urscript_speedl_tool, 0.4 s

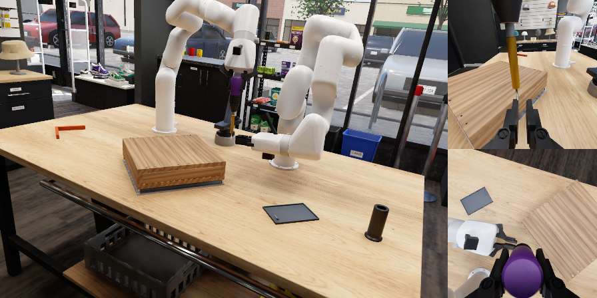R 59 174 1147, -9 90 -43, -98 1 22, 36. L 102 371 1131, -89 10 44, 45 4 89, 10. Camera 522, 3 34 94, 100 -9 0

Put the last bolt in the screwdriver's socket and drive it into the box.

speedl(in_tool([0.121, 0.056, 0.068, -0.08, 0.01, 0.19]), a=5) # right
rq_move(252) # right
speedl(in_tool([-0.007, -0.020, -0.086, -0.09, -0.27, 0.79]), a=5) # left
rq_move(225) # left
